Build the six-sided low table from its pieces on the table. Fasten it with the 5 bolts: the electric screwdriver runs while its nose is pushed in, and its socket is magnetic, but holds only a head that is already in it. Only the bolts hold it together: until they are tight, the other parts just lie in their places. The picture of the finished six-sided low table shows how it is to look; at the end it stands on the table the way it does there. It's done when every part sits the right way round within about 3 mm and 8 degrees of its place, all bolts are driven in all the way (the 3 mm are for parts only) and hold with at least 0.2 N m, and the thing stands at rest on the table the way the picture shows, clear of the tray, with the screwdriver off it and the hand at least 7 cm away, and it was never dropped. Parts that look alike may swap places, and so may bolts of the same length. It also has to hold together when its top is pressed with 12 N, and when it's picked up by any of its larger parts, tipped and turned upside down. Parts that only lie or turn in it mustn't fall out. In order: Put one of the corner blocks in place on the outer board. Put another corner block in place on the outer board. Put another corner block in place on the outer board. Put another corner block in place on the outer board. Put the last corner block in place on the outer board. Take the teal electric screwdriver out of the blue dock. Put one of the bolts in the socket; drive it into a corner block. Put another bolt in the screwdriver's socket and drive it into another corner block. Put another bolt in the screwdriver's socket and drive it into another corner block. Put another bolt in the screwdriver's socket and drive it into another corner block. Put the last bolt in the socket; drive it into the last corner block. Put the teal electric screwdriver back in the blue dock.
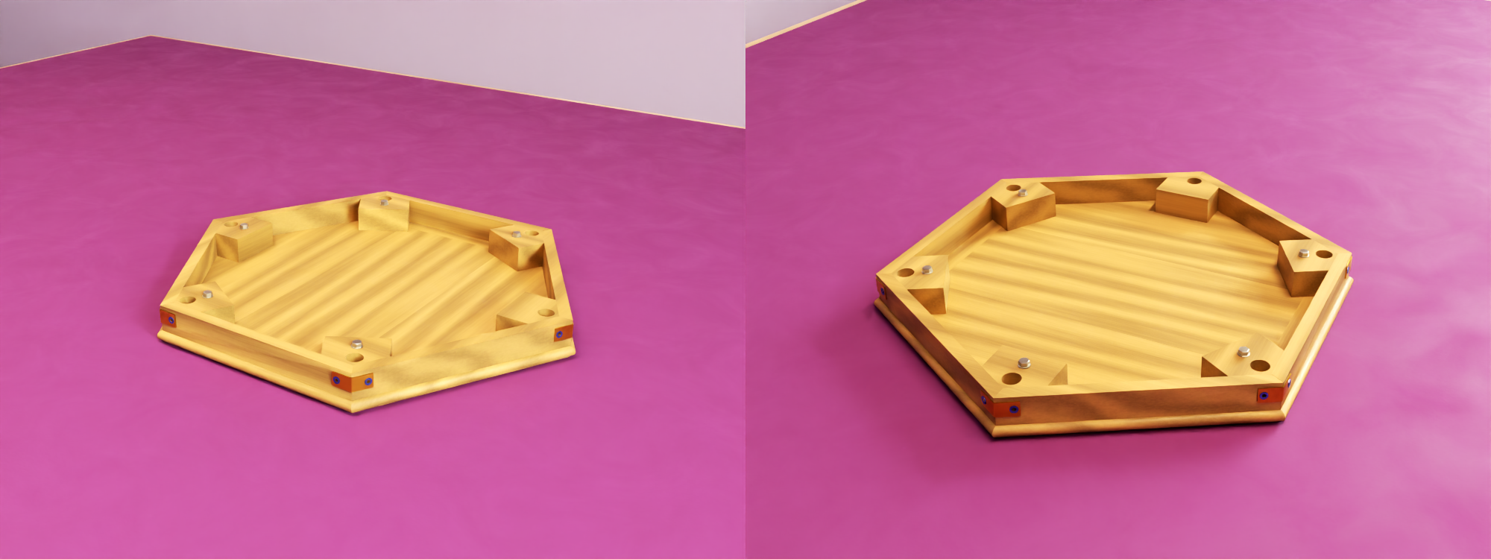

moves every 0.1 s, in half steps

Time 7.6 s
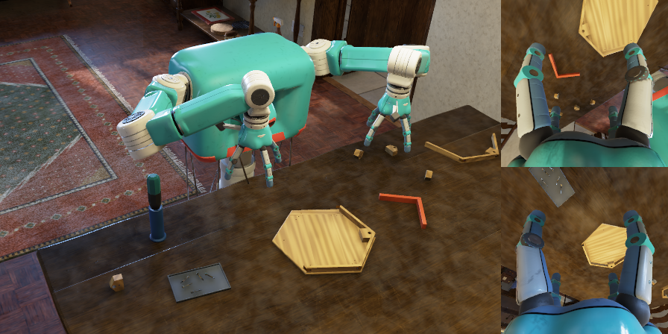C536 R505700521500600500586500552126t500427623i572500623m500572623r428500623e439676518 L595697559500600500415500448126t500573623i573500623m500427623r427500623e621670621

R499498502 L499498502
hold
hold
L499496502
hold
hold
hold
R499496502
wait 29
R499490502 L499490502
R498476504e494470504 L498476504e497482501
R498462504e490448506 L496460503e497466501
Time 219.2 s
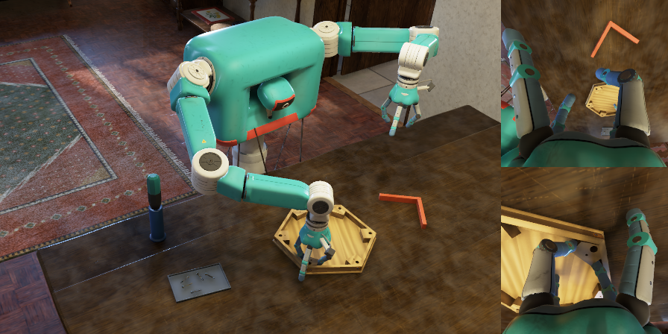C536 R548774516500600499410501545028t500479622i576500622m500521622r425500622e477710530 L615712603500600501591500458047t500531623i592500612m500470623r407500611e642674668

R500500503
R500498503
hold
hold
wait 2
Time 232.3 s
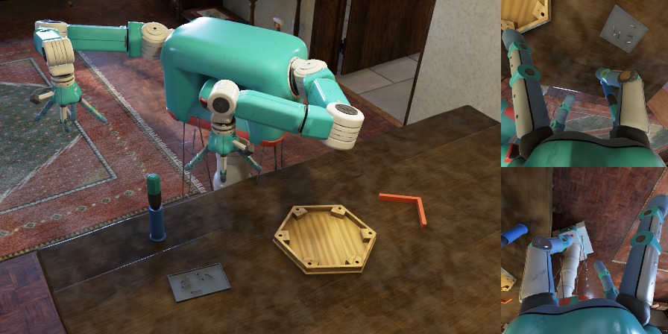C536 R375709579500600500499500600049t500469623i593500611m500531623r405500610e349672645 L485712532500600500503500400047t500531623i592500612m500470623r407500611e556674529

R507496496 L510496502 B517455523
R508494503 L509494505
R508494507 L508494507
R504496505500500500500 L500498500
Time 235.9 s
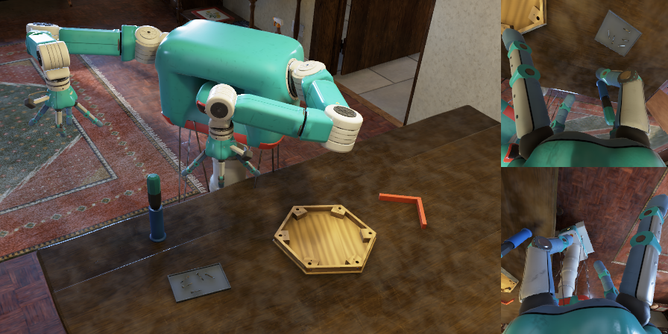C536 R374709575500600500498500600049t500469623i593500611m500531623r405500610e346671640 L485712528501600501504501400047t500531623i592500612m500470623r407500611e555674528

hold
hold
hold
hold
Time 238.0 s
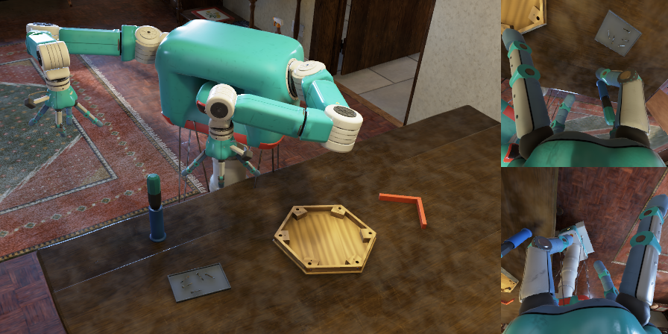C536 R374709575500600500498500600049t500469623i593500611m500531623r405500610e346671640 L485712528501600501504501400047t500531623i592500612m500470623r407500611e555674528

hold
Lt500502501i503500498m500498501r499500499
Lt500511503i498500501m500489503r503500502
Lt500522504i490500507m500474504r511500508
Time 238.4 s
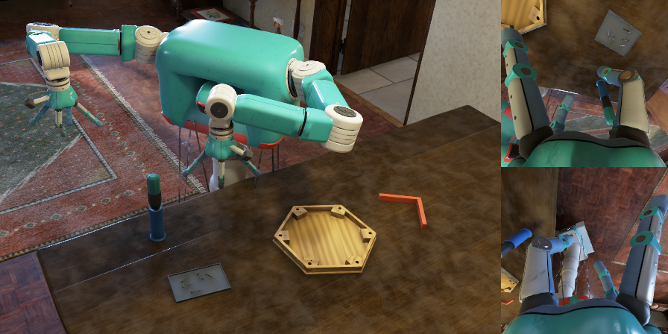C536 R374709575500600500498500600049t500469623i593500611m500531623r405500610e346671640 L485712528501600501504501400059t500537625i591500613m500464625r410500614e555674528

Lt500533501i482500511m500464501r516500510
Lt500531497i483500509m500467497r515500507
Lt500521496i488500506r510500504
hold
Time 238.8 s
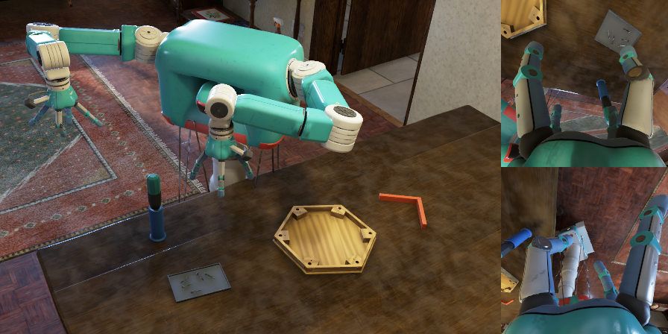C536 R374709575500600500498500600049t500469623i593500611m500531623r405500610e346671640 L485712528501600501504501400126t500570624i574500623m500429624r428500624e555674528

Lt500504499
hold
L491496504500504500500t500492500i493500500m500506500r506500500
L469498509500512500500t500487500i488500500m500512500r512500500e471480500
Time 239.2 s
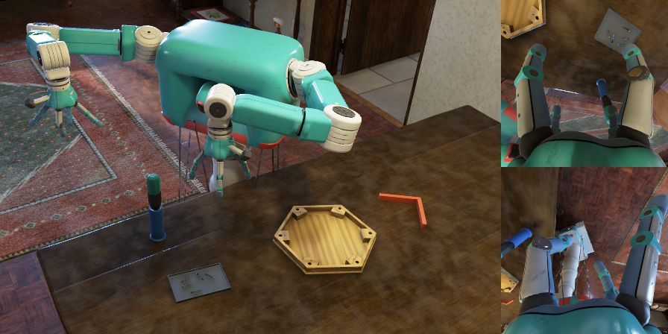C536 R374709575499600500498500600049t500469623i593500611m500531623r405500610e346671640 L483713528501600501502501400124t500568624i569500624m500431624r431500624e554674528

L445498518500520500500i489500500m500512500r511500500
L425496522498526501500t500491499i490500499m500510499r510500499
L417498526498526501500t500494500i489500500m500511500r510500500
L416498528498522501500t500495500i489500500m500511500r511500500
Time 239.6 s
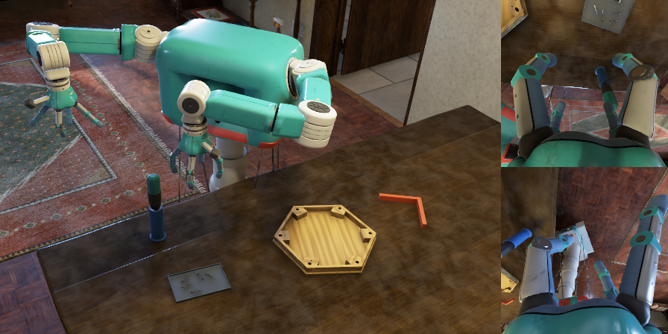C536 R374709575500600500498500600049t500469623i593500611m500531623r405500610e346671640 L466713533501600500483500401098t500556623i555500623m500445623r445500623e539671528

R501496502 L417498530500514500500t500495500i488500500m500512500r512500500
L416498528500506500500t500494500i489500500m500511500r511500500
L420502527t500493500i489500500m500512500r511500500
L428502525t500492500i488500500m500512500r512500500
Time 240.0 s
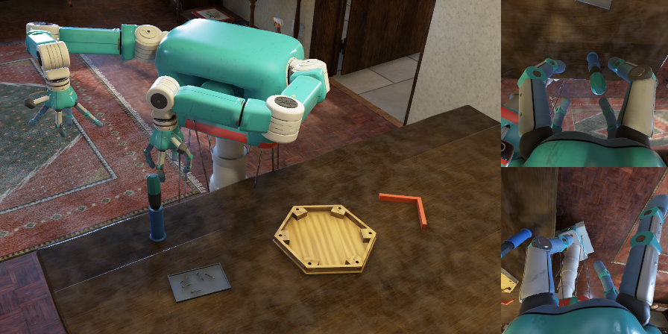C536 R374709575499600500498500600049t500469623i593500611m500531623r405500610e346671640 L448714539501600501479501402078t500549623i543500623m500458623r457500623e521671532

L440500522t500492500i495500500m500505500r505500500
L452500519t500492500i495500500m500505500r505500500
L467500515t500489500i496500500r504500500
L485498506t500494499i488500497m500512497r513500497
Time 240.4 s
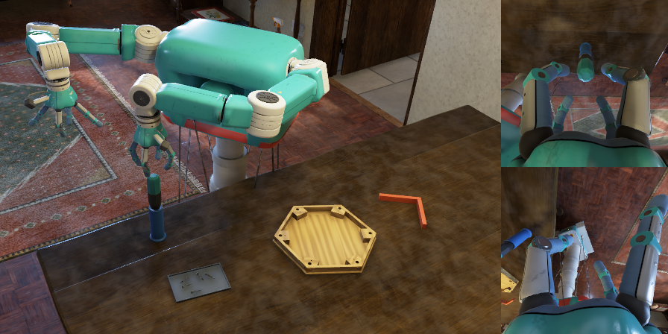C536 R374709575500600500498500600049t500469623i593500611m500531623r405500610e346671640 L438714542501600500479501402061t500538623i536500623m500464623r464500623e510671537

L497496503t500482495i471500489m500529489r529500489
Lt500475490i463500481m500537481r537500481
Lt500500501i508500502m500492502r491500502
Lt500510504i521500508r479500508
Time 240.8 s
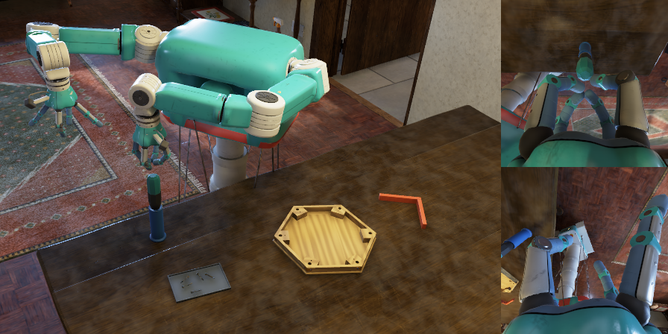C536 R374709575500600500498500600049t500469623i593500611m500531623r405500610e346671640 L438714542501600500479500402015t500520617i509500613m500491613r491500613e510671537

hold
hold
Lm500495501
hold
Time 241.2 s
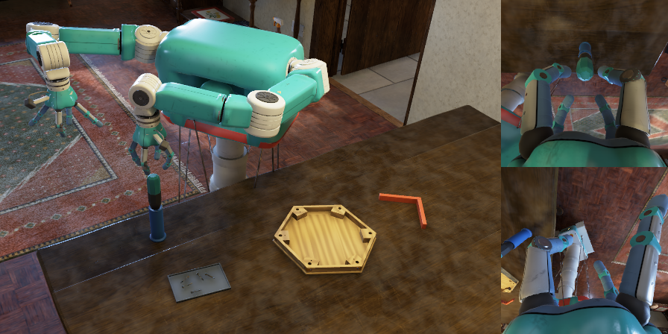C536 R374709575500600500498500600049t500469623i593500611m500531623r405500610e346671640 L438714542501600500479500402055t500535623i534500623m500466623r466500623e510671537

hold
hold
hold
hold
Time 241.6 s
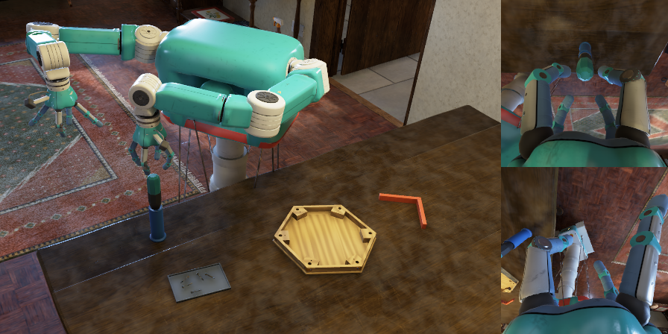C536 R374709575500600500498500600049t500469623i593500611m500531623r405500610e346671640 L438714542501600500479500402055t500535623i535500623m500466623r466500623e510671537

hold
hold
hold
hold
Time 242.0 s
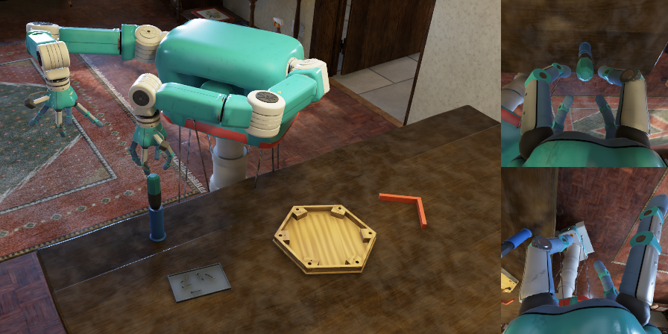C536 R374709575500600500498500600049t500469623i593500611m500531623r405500610e346671640 L438714542501600500479500402055t500535623i535500623m500466623r466500623e510671537

hold
hold
hold
hold
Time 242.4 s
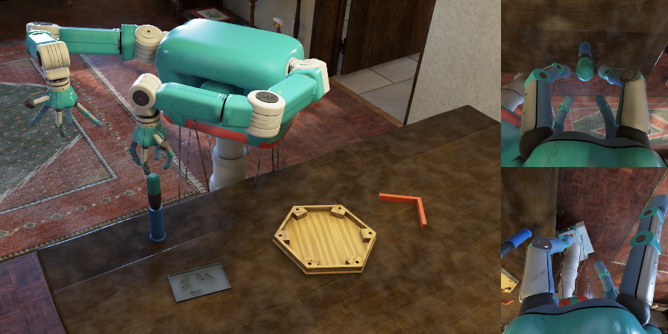C536 R374709575500600500498500600049t500469623i593500611m500531623r405500610e346671640 L438714542501600500479500402055t500535623i535500623m500466623r466500623e510671537

hold
hold
hold
hold
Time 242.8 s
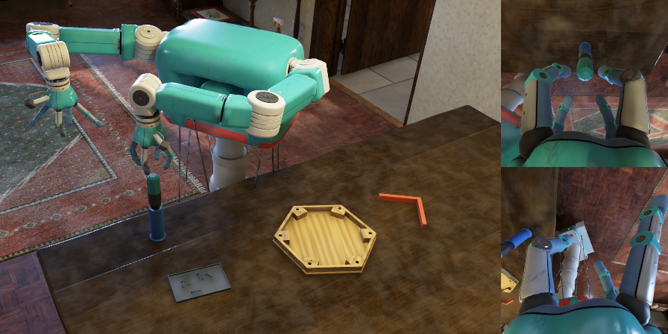C536 R374709575500600500498500600049t500469623i593500611m500531623r405500610e346671640 L438714542501600500479500402055t500535623i535500623m500466623r466500623e510671537

hold
hold
hold
hold
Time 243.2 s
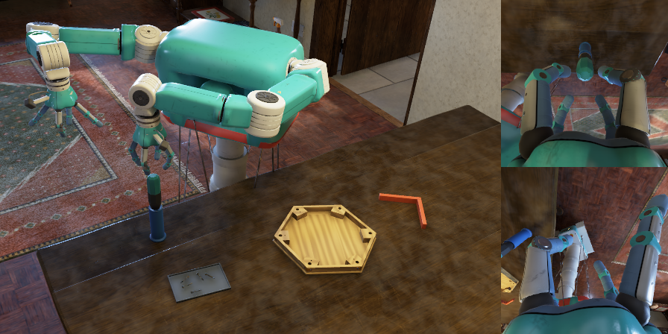C536 R374709575500600500498500600049t500469623i593500611m500531623r405500610e346671640 L438714542501600500479500402055t500535623i535500623m500466623r466500623e510671537

hold
hold
hold
hold
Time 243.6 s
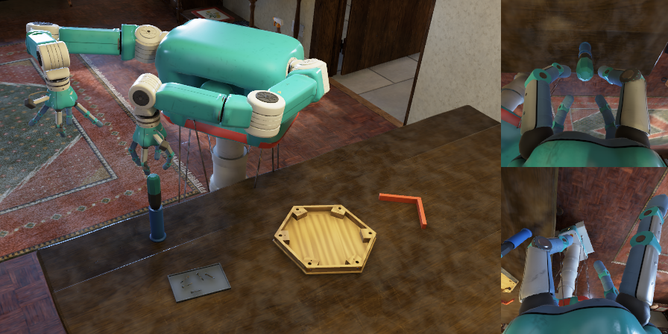C536 R374709575500600500498500600049t500469623i593500611m500531623r405500610e346671640 L438714542501600500479500402055t500535623i535500623m500466623r466500623e510671537

hold
hold
hold
hold
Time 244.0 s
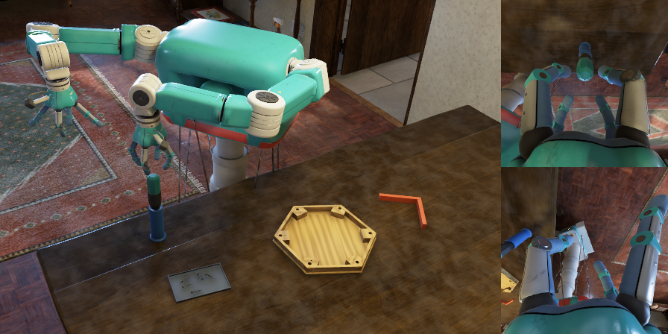C536 R374709575500600500498500600049t500469623i593500611m500531623r405500610e346671640 L438714542501600500479500402055t500535623i535500623m500466623r466500623e510671537

hold
hold
hold
hold
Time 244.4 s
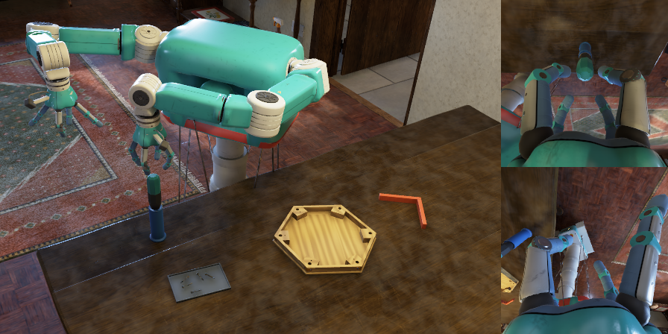C536 R374709575500600500498500600049t500469623i593500611m500531623r405500610e346671640 L438714542501600500479500402055t500535623i535500623m500466623r466500623e510671537

hold
hold
hold
hold
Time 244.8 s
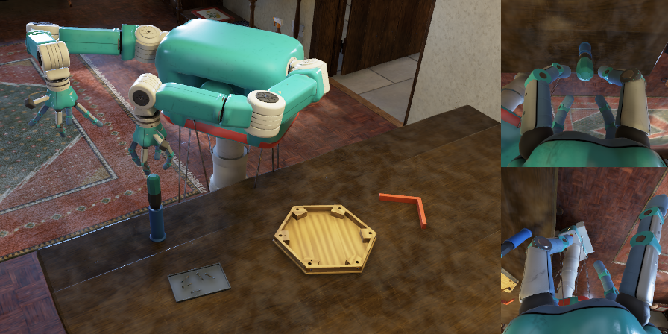C536 R374709575500600500498500600049t500469623i593500611m500531623r405500610e346671640 L438714542501600500479500402055t500535623i535500623m500466623r466500623e510671537

hold
hold
hold
hold
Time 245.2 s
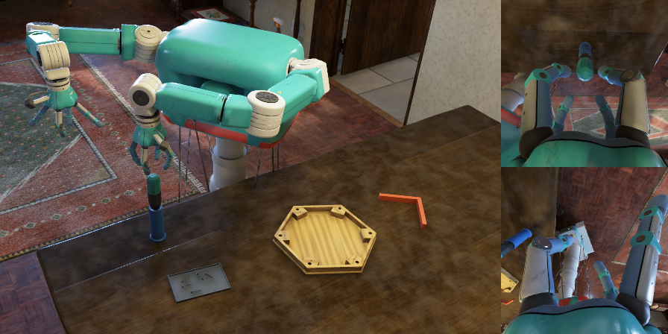C536 R374709575500600500498500600049t500469623i593500611m500531623r405500610e346671640 L438714542501600500479500402055t500535623i535500623m500466623r466500623e510671537

hold
hold
hold
hold
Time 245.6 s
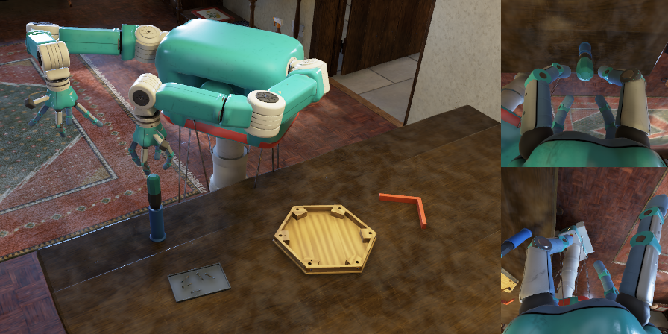C536 R374709575500600500498500600049t500469623i593500611m500531623r405500610e346671640 L438714542501600500479500402055t500535623i535500623m500466623r466500623e510671537

hold
hold
hold
hold
